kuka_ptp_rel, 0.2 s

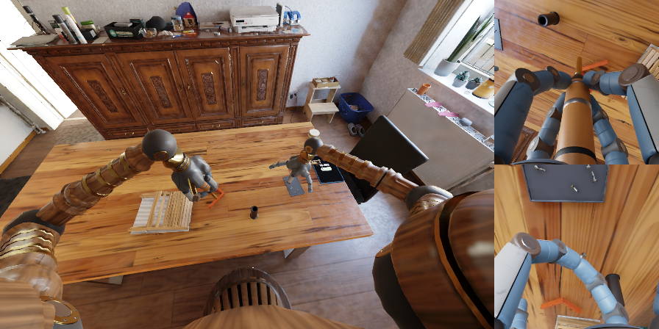R joints 69 61 -104 98 67 -74 -107, 621 -335 143, 4 18 -98, -77 63 9, 0, tips 0 -7 162, 128 0 171, 0 7 162, -128 0 171. L joints 55 60 -87 138 69 -99 50, 482 97 391, 9 -25 -96, -87 45 -19, 23, tips 0 25 178, 22 0 179, 0 -18 180, -21 -1 178. Torso joints 513. Base. Camera 112 -12 990, 61 -9 -79, -14 -99 0

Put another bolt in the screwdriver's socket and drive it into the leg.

R: PTP_REL {A1 4.97, A2 -4.68, A3 3.09, A4 2.35, A5 4.84, A6 0.35, A7 13.31}
R: GRIP(0.1)
R: SET_index({index_x 1.3, index_y 0.0, index_z -0.8})
R: SET_ring({ring_x -1.3, ring_y 0.0, ring_z -0.8})
L: PTP_REL {A1 0.03, A2 -0.02, A3 -0.03, A4 -0.06, A5 -0.01, A6 0.03, A7 -0.08}
L: GRIP(8.6)
